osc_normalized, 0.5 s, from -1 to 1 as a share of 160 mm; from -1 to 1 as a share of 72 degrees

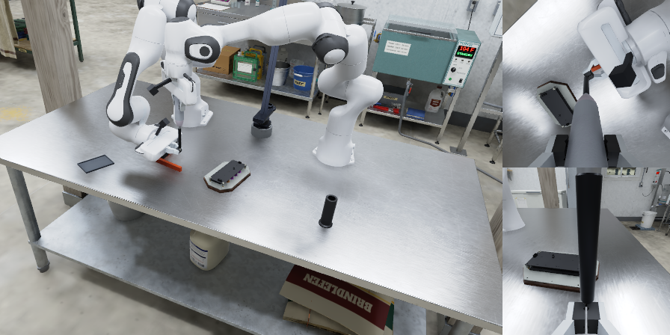R 484 -171 106, 0 99 -14, 100 0 1, 2. L 485 -160 294, 1 -1 -100, -58 -82 0, 32. Camera 1554 472 842, -80 -26 -54, -36 93 8

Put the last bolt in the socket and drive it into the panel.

[0.000, 0.000, 0.000, 0.000, 0.000, 0.000, 1.00, -0.001, 0.003, -0.023, 0.000, 0.000, 0.000, 1.00]
